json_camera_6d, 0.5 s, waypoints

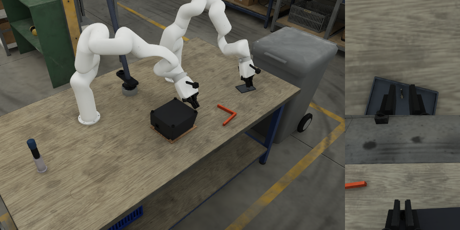R 120 -60 1622, 51 86 2, -75 45 -48, 6. L 501 -209 1970, 25 92 31, -80 38 -46, 18. Camera 1172, 1 -76 -65
{"right": {"position": [0.120, -0.060, 1.622], "rotation": [0.426, -0.227, -0.876, -0.749, 0.454, -0.482], "gripper": 0.006}, "left": {"position": [0.501, -0.209, 1.970], "rotation": [0.543, 0.131, -0.829, -0.800, 0.379, -0.464], "gripper": 0.018}}

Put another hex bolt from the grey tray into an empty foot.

{"right": {"position": [0.122, -0.053, 1.623], "rotation": [0.426, -0.227, -0.876, -0.749, 0.456, -0.482], "gripper": 0.000}, "left": {"position": [0.501, -0.209, 1.970], "rotation": [0.552, 0.138, -0.822, -0.798, 0.372, -0.473], "gripper": 0.018}}
